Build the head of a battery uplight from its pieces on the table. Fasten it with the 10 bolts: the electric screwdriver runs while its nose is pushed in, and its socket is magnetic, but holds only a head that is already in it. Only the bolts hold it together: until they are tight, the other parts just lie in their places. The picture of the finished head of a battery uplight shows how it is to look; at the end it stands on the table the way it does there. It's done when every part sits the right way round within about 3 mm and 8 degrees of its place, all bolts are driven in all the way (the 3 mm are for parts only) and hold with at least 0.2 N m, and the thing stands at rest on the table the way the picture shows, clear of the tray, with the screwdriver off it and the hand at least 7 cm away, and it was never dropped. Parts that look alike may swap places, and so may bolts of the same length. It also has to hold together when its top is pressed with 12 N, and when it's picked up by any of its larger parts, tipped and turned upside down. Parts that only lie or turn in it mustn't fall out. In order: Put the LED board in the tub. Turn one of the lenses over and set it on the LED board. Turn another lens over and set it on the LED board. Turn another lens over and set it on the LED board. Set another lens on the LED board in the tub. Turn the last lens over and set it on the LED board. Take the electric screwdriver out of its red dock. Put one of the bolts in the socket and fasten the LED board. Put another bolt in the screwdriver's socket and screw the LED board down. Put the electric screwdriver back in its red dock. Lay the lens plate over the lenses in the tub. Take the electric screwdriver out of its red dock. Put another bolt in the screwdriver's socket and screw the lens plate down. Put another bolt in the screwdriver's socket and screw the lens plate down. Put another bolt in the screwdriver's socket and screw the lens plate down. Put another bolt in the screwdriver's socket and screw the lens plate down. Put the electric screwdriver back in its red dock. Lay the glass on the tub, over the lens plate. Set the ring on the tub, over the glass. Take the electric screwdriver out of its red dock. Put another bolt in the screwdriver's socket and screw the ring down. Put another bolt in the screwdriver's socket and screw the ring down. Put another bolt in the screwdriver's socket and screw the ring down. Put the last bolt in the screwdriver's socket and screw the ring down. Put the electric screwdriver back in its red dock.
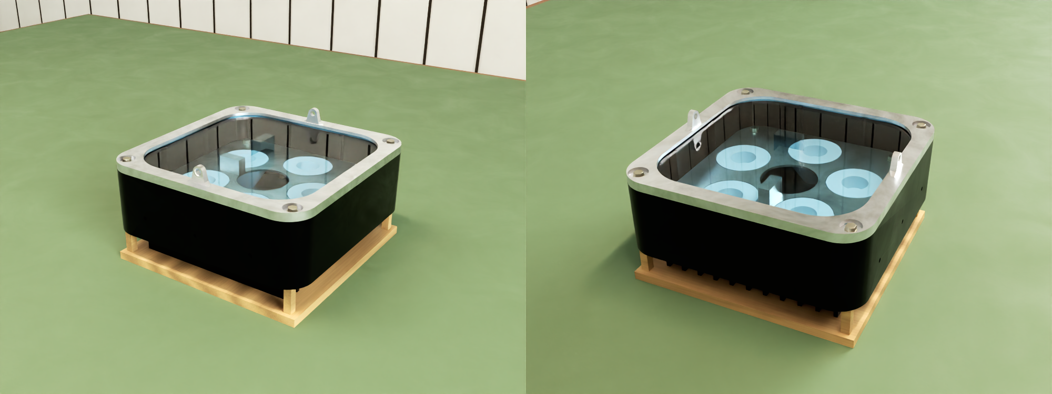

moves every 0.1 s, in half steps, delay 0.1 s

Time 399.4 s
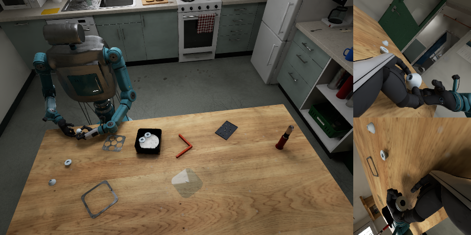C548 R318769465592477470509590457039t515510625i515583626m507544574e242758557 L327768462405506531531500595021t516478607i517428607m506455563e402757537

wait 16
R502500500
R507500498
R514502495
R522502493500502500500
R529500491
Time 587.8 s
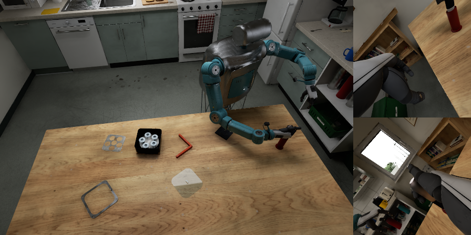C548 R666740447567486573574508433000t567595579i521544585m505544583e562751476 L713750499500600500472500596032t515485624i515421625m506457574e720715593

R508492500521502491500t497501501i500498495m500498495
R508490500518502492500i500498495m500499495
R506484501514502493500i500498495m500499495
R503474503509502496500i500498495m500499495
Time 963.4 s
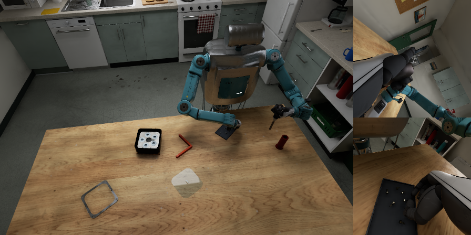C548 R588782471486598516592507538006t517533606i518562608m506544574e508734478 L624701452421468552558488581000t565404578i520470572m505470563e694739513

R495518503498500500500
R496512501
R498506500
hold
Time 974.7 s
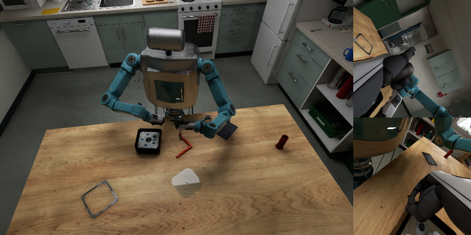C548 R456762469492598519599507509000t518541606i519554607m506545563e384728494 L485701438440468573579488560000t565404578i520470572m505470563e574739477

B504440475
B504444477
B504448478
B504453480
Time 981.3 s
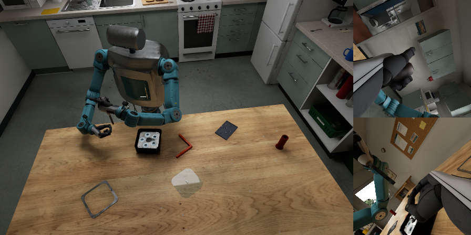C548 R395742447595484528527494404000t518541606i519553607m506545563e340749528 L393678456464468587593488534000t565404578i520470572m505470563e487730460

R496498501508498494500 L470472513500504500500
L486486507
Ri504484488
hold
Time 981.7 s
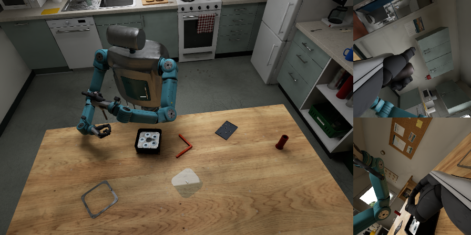C548 R394741447593478528528497404000t518541606i519553607m506545563e340749528 L387673459466468588594488532000t565404578i520470572m505470563e479725457

Rt502515490
hold
hold
hold
hold
hold
hold
hold
Rt502515491
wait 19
L500502500
L498510501498496500500
L498520501498492500500
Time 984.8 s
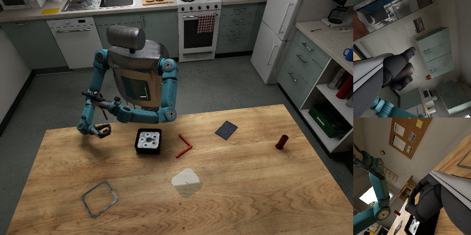C548 R394741447593479528528497404000t518541606i519553607m506545563e340749528 L387673459465468588594488533000t565404578i520470572m505470563e479726457

L498534500498486500500
L498546500498484500500e529528518
L498546500500486500500
L498538500500490500500
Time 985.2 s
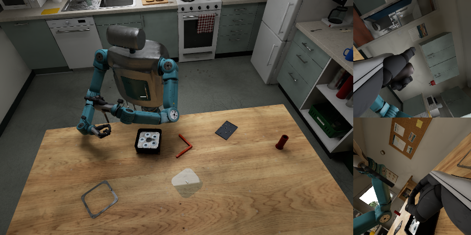C548 R394741447593479528528497404000t518541606i519553607m506545563e340749528 L386681459457468584590488542000t565404578i520470572m505470563e483730460

L500528502
L500520500
L500512500
L500508500
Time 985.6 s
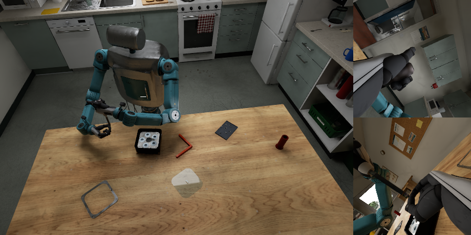C548 R394741447593479528528497404000t518541606i519553607m506545563e340749528 L386687459454468583589488545000t565404578i520470572m505470563e485734463

hold
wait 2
Rt501515491
hold
hold
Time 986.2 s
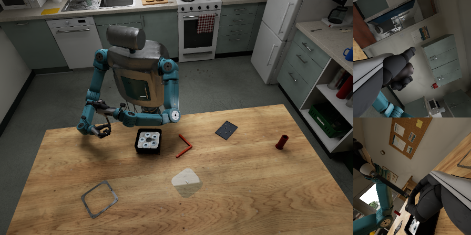C548 R394741447593479528528497404000t518541606i519553607m506545563e340749528 L386688459454468583589488545000t565404578i520470572m505470563e485735464

hold
hold
hold
hold
hold
hold
hold
hold
hold
hold
hold
hold
hold
Ri504484487
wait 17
Rt501514491
hold
hold
hold
hold
hold
hold
hold
hold
hold
hold
hold
hold
R502496500497496503500
R502492500494494507500
R502488499494492509500
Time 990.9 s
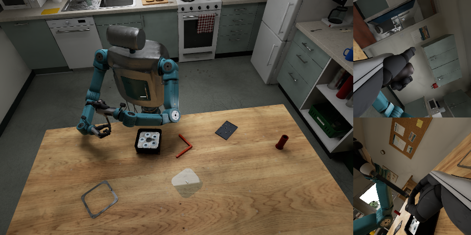C548 R394741447593480529529496404000t518541606i519553607m506545563e340748527 L386688459454468583589488545000t565404578i520470572m505470563e485735464

R502488499494494507500
R502492500497496503500
R502496500
R502498500
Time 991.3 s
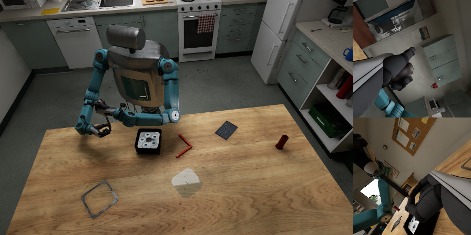C548 R395739447593485534534494406000t518541606i519553607m506545563e339746525 L386688459454468583589488545000t565404578i520470572m505470563e485735464

hold
R501500502
R499500504
R498500501
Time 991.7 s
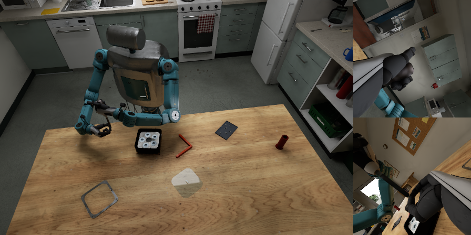C548 R395739448593485534534494406000t518541606i519553607m506545563e339746525 L386688459454468583589488545000t565404578i520470572m505470563e485735464

R496500499
hold
R499498498
R501498496
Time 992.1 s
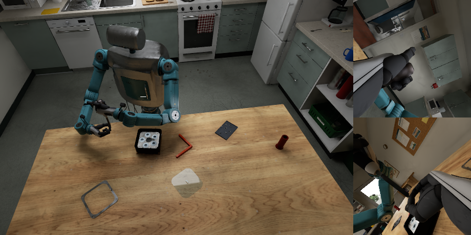C548 R394739448593485534534494406000t518541606i519553607m506545563e339746525 L386688459454468583589488545000t565404578i520470572m505470563e485735464

R505500497
R504500499
R503500503
hold
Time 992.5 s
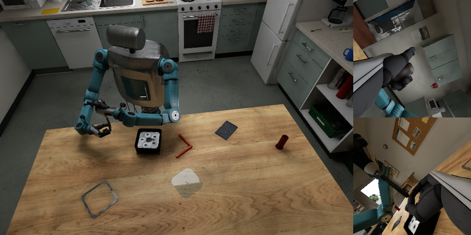C548 R395739447593485534534494406000t518541606i519553607m506545563e339746524 L386688459454468583589488545000t565404578i520470572m505470563e485735464

R499498504
R498498501
R496498501
R498498500
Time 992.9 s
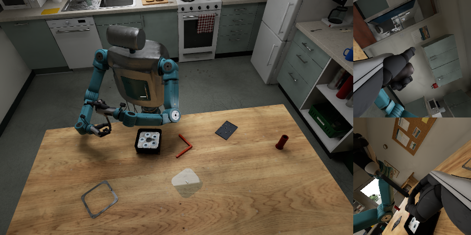C548 R395739448593485534534494406000t518541606i519553607m506545563e339746525 L386688459454468583589488545000t565404578i520470572m505470563e485735464

hold
R500500498
R500500498
L500498500498500500500
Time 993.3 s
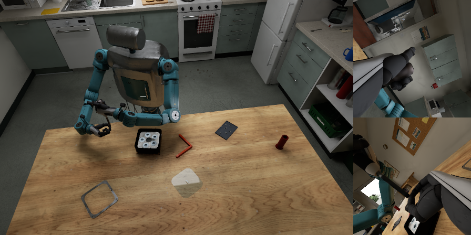C548 R395738447593485534534494406000t518541606i519553607m506545563e339746524 L386688459454468583589488545000t565404578i520470572m505470563e485735464

R502498500
hold
hold
hold
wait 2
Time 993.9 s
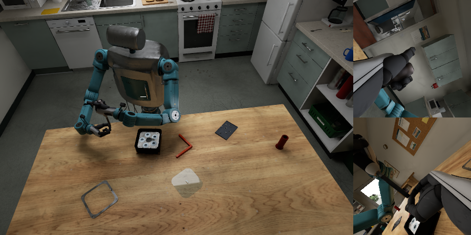C548 R395738447593485534534494406000t518541606i519553607m506545563e339746524 L386688459454468583589488545000t565404578i520470572m505470563e485735464

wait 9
Rt500507496i502491494
Rt501500500i500499500
Rt500499500i500501500
Rt500498500i500502500
Rt500497500i500503500
Rt500497500i500503500
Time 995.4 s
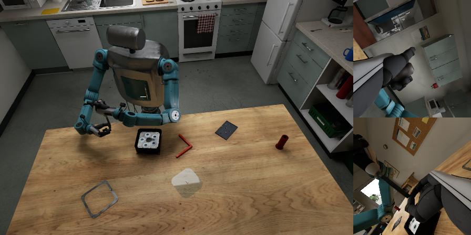C548 R395738447593485534534494406000t518540606i519555608m506545563e339746524 L386688459454468583589488545000t565404578i520470572m505470563e485735464

Rt500494500i499505500m500499504
Ri499505500m500500506
Rm500500506
Rm500500503
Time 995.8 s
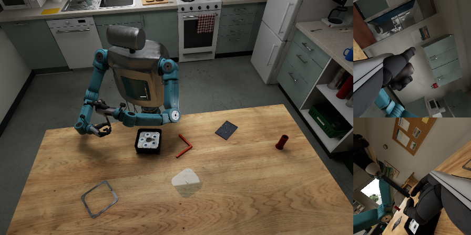C548 R395738447593485534534494406003t518534606i518561608m506545568e339746524 L386688458454468583589488545000t565404578i520470572m505470563e485735464

Rt500498500m500500502
Rm500500502
Rm500500502
Rm500500502
R500504502m500500502
R500508502
